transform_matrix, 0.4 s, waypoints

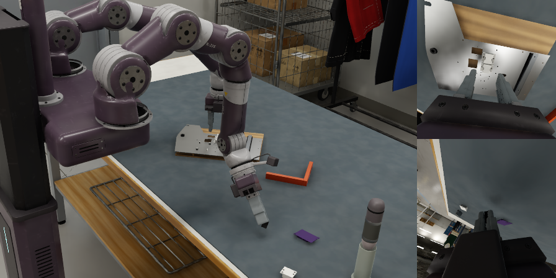R 366 -354 52, -2 -66 -75, 68 54 -50, 8. L 580 122 73, -1 -1 -100, 70 -72 0, 46. Base. Camera -415 -1152 845, 53 72 -45, 81 -59 2
right matrix: -0.733 0.680 -0.019 0.366 0.517 0.539 -0.665 -0.354 -0.442 -0.497 -0.747 0.052; gripper: 0.008
left matrix: 0.717 0.697 -0.009 0.580 0.697 -0.717 -0.013 0.122 -0.015 0.003 -1.000 0.073; gripper: 0.046
base: 0.000 0.000 0.000

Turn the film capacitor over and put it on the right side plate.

right matrix: -0.333 0.937 -0.102 0.373 0.711 0.179 -0.679 -0.352 -0.619 -0.299 -0.727 0.052; gripper: 0.005
